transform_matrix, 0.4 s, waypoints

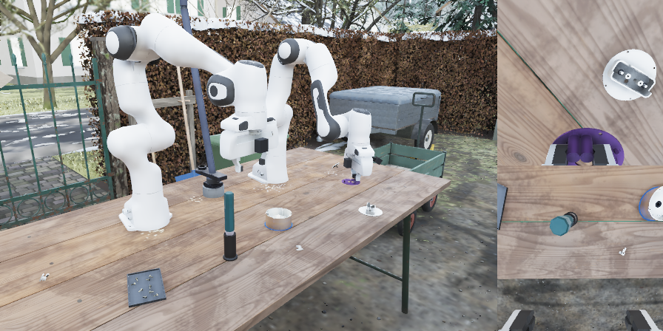R 529 -269 1084, 0 0 -100, 0 100 0, 80. L 514 369 886, 0 1 -100, 81 -59 0, 21. Camera 1232 -954 1387, -69 66 -30, 69 72 0
right matrix: -1.000 0.003 -0.003 0.529 0.003 1.000 0.004 -0.269 0.003 0.004 -1.000 1.084; gripper: 0.080
left matrix: 0.586 0.810 0.004 0.514 0.810 -0.586 0.012 0.369 0.012 -0.004 -1.000 0.886; gripper: 0.021

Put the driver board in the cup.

right matrix: -1.000 0.004 -0.003 0.529 0.004 1.000 0.004 -0.269 0.003 0.004 -1.000 1.084
left matrix: 0.933 0.360 0.006 0.510 0.360 -0.933 0.005 0.272 0.007 -0.003 -1.000 0.891; gripper: 0.000
